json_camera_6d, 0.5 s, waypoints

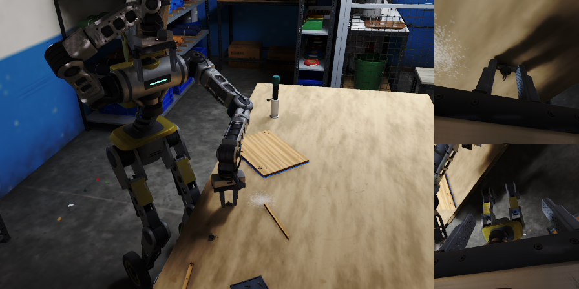R -185 -223 1168, 3 86 51, -76 35 -54, 110. L 42 209 1356, 4 86 51, -97 14 -17, 33. Base. Camera 888, -4 -86 -51
{"right": {"position": [-0.185, -0.223, 1.168], "rotation": [0.647, 0.370, -0.667, -0.762, 0.352, -0.544], "gripper": 0.110}, "left": {"position": [0.042, 0.209, 1.356], "rotation": [0.220, 0.493, -0.842, -0.975, 0.144, -0.170], "gripper": 0.033}, "base": [0.000, 0.000, 0.000]}

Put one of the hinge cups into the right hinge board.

{"right": {"position": [-0.185, -0.223, 1.168], "rotation": [0.647, 0.370, -0.667, -0.762, 0.352, -0.544], "gripper": 0.110}, "left": {"position": [0.042, 0.204, 1.353], "rotation": [0.220, 0.493, -0.842, -0.975, 0.144, -0.170], "gripper": 0.023}, "base": [0.000, 0.000, 0.000]}
